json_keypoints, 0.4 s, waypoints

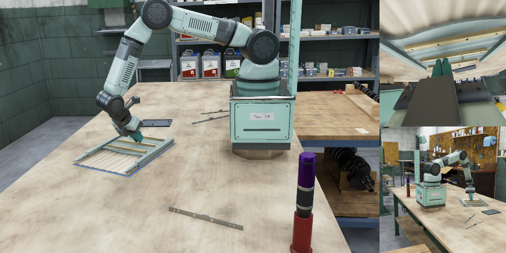R 454 11 811, -21 -56 -80, 94 -34 0, 6. Camera 81 1213 1284, 13 -93 -33, -99 -12 -5
{"arm": {"points": [478.9, 78.7, 906.7, 441.8, 15.5, 810.8, 466.4, 6.6, 810.7]}}

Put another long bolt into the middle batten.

{"arm": {"points": [479.7, 78.1, 902.9, 443.7, 14.5, 807.0, 466.0, 6.4, 806.9]}}
